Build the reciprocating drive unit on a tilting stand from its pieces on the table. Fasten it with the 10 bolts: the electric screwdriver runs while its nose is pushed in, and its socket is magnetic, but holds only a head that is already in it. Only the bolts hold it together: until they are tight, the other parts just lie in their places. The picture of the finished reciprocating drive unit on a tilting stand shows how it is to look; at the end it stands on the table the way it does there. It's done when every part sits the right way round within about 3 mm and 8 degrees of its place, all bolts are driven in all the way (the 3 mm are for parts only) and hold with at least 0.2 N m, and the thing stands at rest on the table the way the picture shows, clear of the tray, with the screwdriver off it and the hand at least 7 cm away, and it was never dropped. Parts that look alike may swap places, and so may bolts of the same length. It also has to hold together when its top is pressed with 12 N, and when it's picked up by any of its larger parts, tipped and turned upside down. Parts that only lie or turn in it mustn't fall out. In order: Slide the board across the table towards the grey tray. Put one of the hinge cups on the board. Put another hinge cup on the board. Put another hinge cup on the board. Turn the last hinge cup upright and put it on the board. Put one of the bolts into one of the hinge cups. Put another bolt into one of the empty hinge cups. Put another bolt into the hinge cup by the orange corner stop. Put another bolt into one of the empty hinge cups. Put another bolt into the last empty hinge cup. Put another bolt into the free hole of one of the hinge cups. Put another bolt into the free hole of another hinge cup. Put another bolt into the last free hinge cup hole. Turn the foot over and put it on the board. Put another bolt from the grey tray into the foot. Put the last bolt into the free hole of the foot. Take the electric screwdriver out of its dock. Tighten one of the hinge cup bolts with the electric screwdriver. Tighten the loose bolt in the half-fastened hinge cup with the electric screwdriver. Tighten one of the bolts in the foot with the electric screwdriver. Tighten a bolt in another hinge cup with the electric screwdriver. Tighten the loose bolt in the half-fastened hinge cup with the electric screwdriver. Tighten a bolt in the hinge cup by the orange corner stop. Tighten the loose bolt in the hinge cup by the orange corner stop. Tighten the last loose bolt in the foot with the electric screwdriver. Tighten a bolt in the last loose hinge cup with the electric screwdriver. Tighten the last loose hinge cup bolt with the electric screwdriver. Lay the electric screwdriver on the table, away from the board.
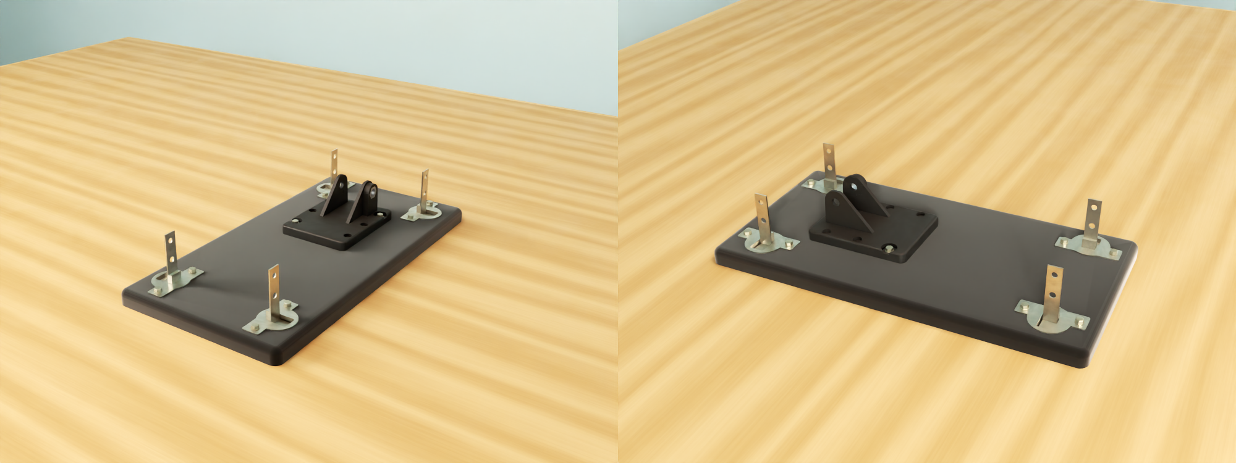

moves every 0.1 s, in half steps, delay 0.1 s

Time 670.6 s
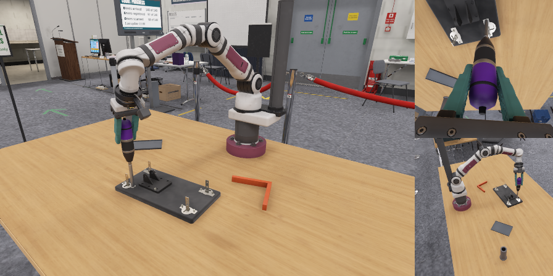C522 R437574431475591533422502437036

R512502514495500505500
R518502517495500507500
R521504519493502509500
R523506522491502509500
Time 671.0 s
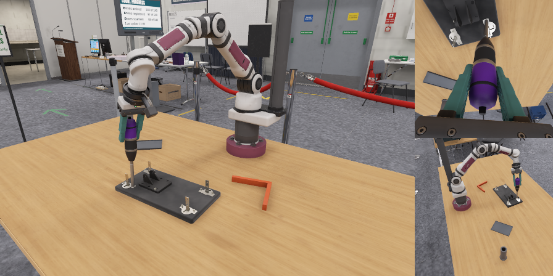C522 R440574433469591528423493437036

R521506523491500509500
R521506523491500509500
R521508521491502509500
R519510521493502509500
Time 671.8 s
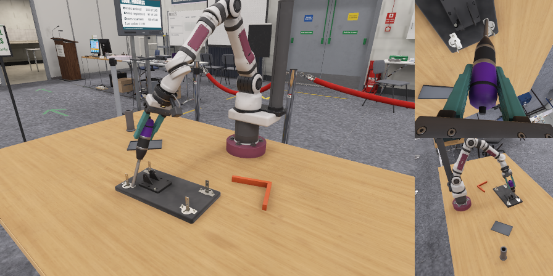C522 R448576441450586510427465441036

R505498505498500502500
R502490500
R502478498
R503472496
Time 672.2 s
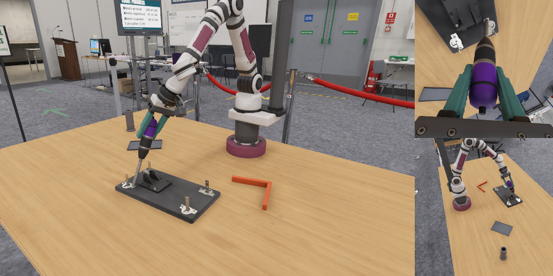C522 R449576442448585508428462442036

R504470488505498495500
R507470479512494490500
R513470468518492485500
R516474460521490483500
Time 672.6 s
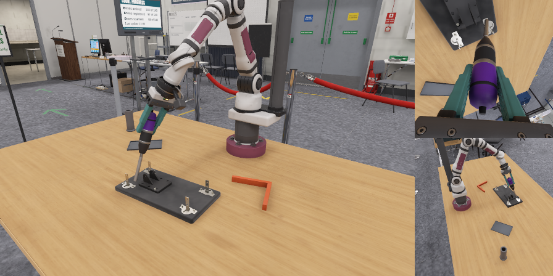C522 R451570440452587511428468439036

R517480456521488481500
R517486456521490481500
R519490456521490483500
R518498462516492486500
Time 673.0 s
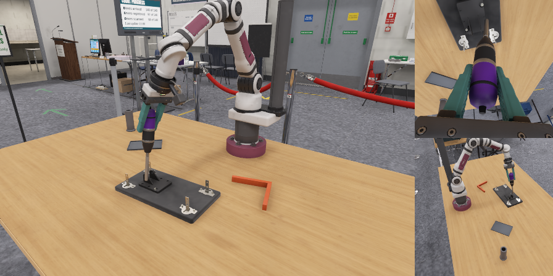C522 R454566431464591523429489430035

R512510473510494489500
R506518485505496495500
R503516494
R500512498
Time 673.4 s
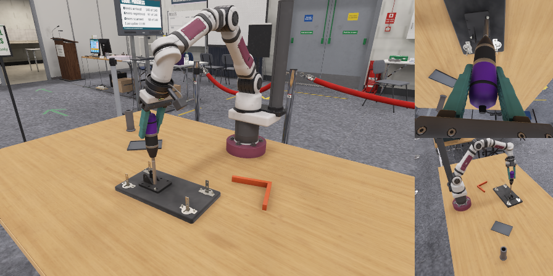C522 R457568425470591529432502426036

hold
hold
hold
hold
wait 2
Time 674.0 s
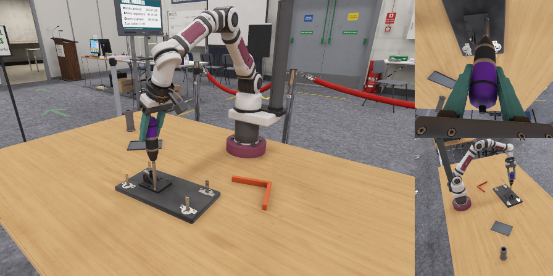C522 R457569424470591529432502426036

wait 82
R500500500
R500502500
R500504500
R500504500
R500506500
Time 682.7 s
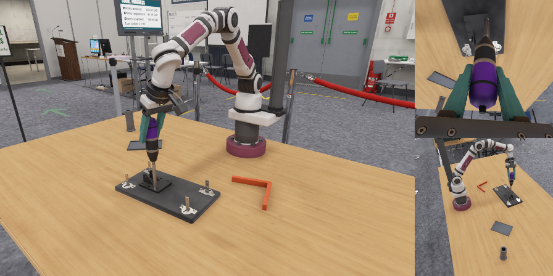C522 R457570424470591529432502426036

R500506500
R502510502
R502512502
hold
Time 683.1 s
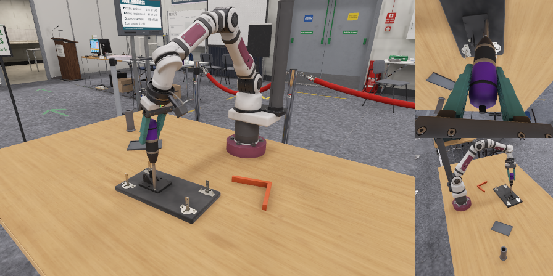C522 R457571424469591528432500426036

hold
hold
R500506500
hold
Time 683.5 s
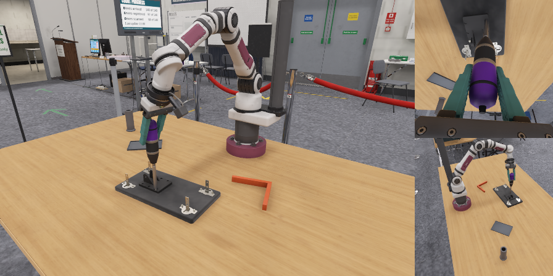C522 R457572425470591529432501426036

hold
hold
hold
hold
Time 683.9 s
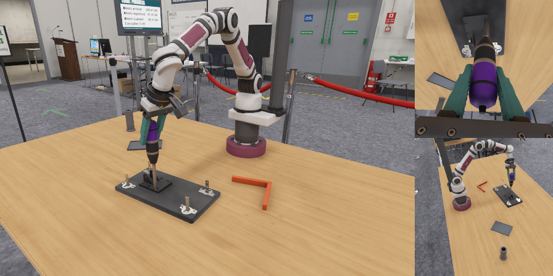C522 R457572424470591529432501426036

hold
hold
hold
hold
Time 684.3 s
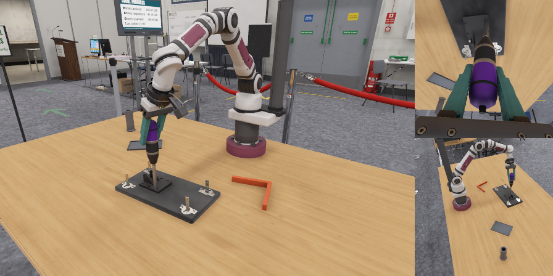C522 R457572425470591529432501426036

hold
hold
hold
hold
